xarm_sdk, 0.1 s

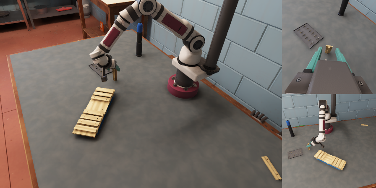R 309 -240 90, -49 -50 -71, -75 66 5, 46. Camera 667 580 685, -42 -63 -66, -85 53 4
arm.set_servo_cartesian([308.5, -239.5, 89.7, 176.3, -44.2, -129.0])
arm.set_gripper_position(490)

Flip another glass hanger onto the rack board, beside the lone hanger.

arm.set_servo_cartesian([308.4, -239.6, 90.4, 176.4, -43.3, -129.1])
arm.set_gripper_position(517)
